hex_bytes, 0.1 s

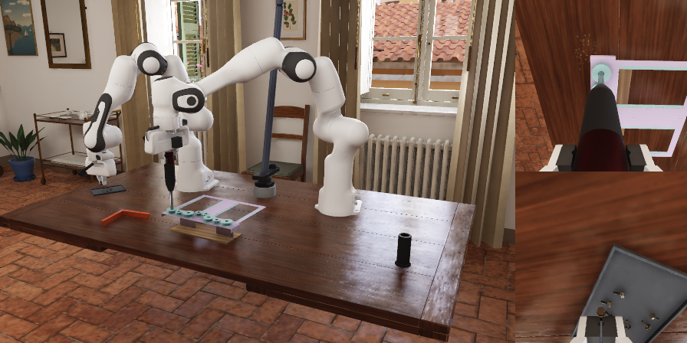R -720 612 2059, 10 99 -6, -76 11 64, 2. L -321 396 1617, 0 100 0, 50 0 87, 37. Camera 669, 0 27 96, 100 1 0

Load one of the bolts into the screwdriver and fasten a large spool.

83B72580E87F7F3747FFF8007FE807800800800A82
